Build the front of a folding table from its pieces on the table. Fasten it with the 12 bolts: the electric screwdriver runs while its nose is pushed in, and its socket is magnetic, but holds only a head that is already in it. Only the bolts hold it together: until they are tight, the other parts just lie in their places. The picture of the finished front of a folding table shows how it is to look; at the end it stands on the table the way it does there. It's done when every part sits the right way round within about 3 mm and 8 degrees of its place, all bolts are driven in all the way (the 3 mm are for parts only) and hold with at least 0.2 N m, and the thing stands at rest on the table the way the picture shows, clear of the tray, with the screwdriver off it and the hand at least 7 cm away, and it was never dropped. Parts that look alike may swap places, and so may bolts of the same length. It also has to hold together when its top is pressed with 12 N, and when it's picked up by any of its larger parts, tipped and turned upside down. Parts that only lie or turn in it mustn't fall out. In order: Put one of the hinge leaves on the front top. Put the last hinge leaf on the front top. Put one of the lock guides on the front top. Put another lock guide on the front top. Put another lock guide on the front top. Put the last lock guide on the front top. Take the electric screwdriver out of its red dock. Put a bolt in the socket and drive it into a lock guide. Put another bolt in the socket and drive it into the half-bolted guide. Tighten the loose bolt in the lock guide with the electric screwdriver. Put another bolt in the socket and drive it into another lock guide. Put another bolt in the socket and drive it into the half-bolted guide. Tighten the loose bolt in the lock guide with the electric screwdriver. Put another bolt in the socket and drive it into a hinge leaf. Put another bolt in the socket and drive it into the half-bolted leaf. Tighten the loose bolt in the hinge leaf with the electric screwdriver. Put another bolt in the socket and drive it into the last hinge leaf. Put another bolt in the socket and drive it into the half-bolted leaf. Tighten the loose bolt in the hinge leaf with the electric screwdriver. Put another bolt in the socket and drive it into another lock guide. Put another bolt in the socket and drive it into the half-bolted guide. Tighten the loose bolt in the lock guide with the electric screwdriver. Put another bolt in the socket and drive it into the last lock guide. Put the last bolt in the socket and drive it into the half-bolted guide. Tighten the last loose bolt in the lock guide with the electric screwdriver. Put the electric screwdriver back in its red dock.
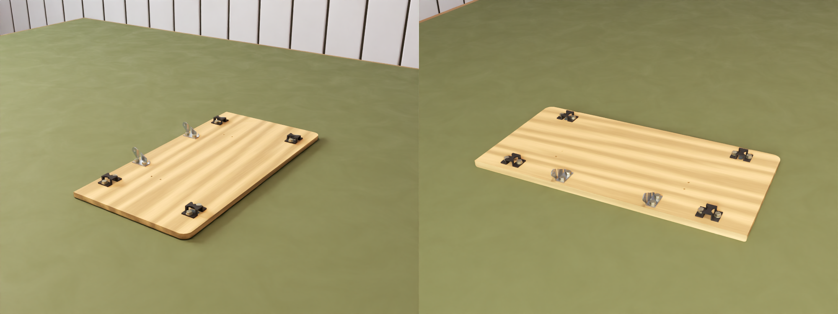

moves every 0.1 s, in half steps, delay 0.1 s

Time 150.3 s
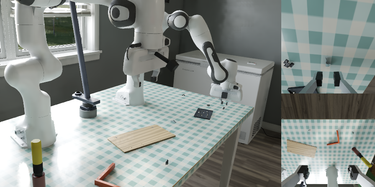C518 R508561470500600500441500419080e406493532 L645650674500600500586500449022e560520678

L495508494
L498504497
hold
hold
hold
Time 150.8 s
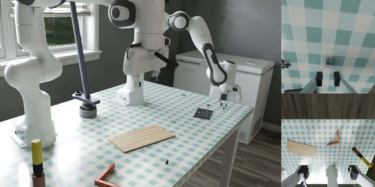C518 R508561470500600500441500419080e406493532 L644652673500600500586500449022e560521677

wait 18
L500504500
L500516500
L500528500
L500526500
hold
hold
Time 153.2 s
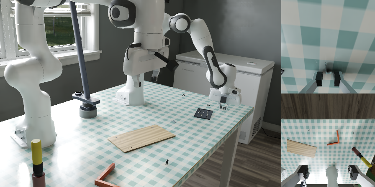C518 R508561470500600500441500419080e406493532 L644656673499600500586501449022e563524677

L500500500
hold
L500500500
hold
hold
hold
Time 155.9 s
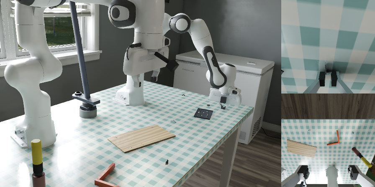C518 R508561470500600500441500419080e406493532 L644656673500600500586500449012e563524677

L500500500500500500497
hold
hold
hold
hold
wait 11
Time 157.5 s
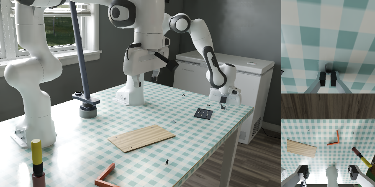C518 R508561470500600500441500419080e406493532 L644656673500600500586500449010e563524677

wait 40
R500500500500500500460
R501502504502498499460 L500496500
R501504509502496499460 L499492498
R502510520504494495460 L499484498498496501500
R506516533507490493464 L495478496498492504500
R511524549511484487500 L486472488496484508500
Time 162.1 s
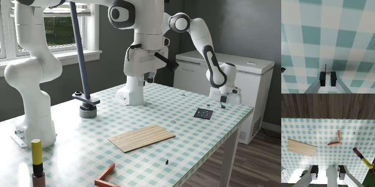C518 R508562472502600502443503418031e405493532 L644655673499600500587500450010e562523677

R514532564512480486500 L474470477495478511500
R515536576514476482500 L464472467495472513500
R516538584516474478500 L458476462494468516500
R516540587515474477500 L455480458493466517500
R517540589514474475500 L455480458494468519500
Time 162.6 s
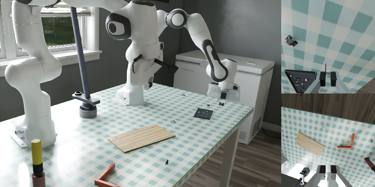C518 R512571489514598515461520410010e401492536 L637648666490599494595508470010e557517676

R516542587514474475500 L455482458496468518500
R515542586513476473500 L455484458497468520500
R515544586512476472500 L452484461497468520500
R515546586512476472500 L452484461498468521500
R515544586510476473500 L454484459498468521500
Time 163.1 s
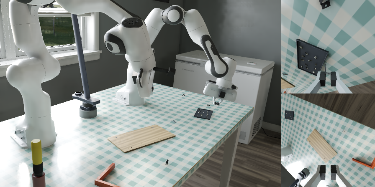C518 R516582512530590532490536407010e399492539 L625643655477596485597523499010e551512674

R515542586509478471500 L455484458501470522500
R515540586508478470500 L455484461501470522500
R515542586508480470500 L453484462501470522500
R517540586507480468500 L453486462502470523500
R519540585508480467500 L455486458503472525500
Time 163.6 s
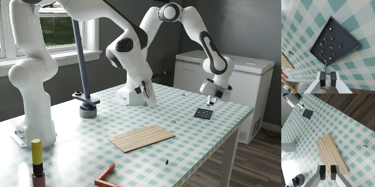C518 R520593535544577547520542412010e403492539 L613639645465591476587541527010e547509673

R521540584508482467500 L454488459503472525500
R523540580505484467500 L454486459505472524500
R524536571503486470500 L455484458505472524500
R522530561504488475500 L455488458506474525500
R519522543503492480500 L454488459507474527500
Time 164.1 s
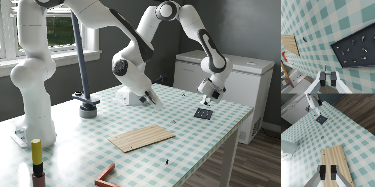C518 R525604556555560558545537419010e415495540 L601635634453583468566556550010e544507671

R514514527502496486500 L452488458507474527500
R511508515 L455486458507474527500
R507506510502498499500 L452486458510476527500
L452486458510478527500
L454488457510478527500
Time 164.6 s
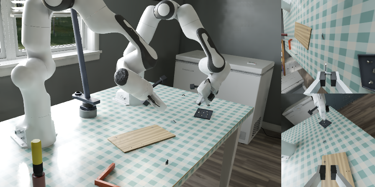C518 R528608563559553561552533421010e421497540 L590632623444573462539564566010e542506669

R500500500 L455490458510478527500
L455490461511478529500
L455488461511480529500
L453488462511480529500
L453488462512482531500
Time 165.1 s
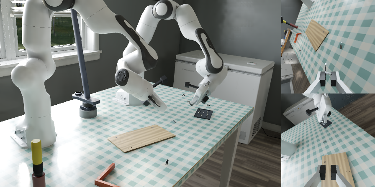C518 R528608563558553562553533422010e421497540 L577629612435562456507563577010e540506667

L454488464512482531500
L454488459514484529500
L452486458514484529500
L452488458515484531500
L454488459515486531500
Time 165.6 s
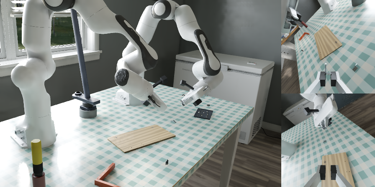C518 R528608563558553562553533422010e421497540 L564626601427547451475549583010e540506664

L454488459515488531500
L455486461515488531500
L455486461516488533500
L455486461516490533500
L455486461516490533500
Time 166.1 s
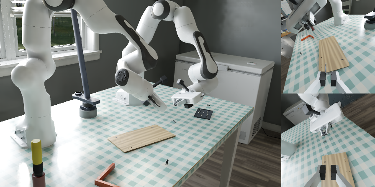C518 R528608563558553562553533422010e421497540 L553623591422534447455529585010e540507661

L454486459516490533500
L454486459518492532500
L455488461518494532500
L455488461516494533500
L455488461516496533500
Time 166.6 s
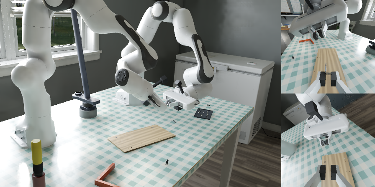C518 R528608563558553562553533422010e421497540 L540619579418517445444496582010e540509657

L461488466515498528500
L468490469513498525500
L474492474510498520500
L479494481507498517500
L486496488505500511500
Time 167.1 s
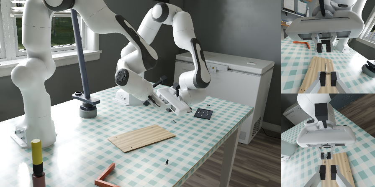C518 R528608563558553562553533422010e421497540 L530616570417503444446471579010e541512653

L493498490504500505500
L496500495501500502500
hold
hold
hold
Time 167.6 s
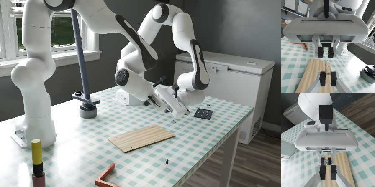C518 R528608563558553562553533422010e421497540 L528615568417500444447466578010e542513652

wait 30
R501500502
R506502505499502498500
R509506509500504497500
R508508511500506497500
R509508509499506496500
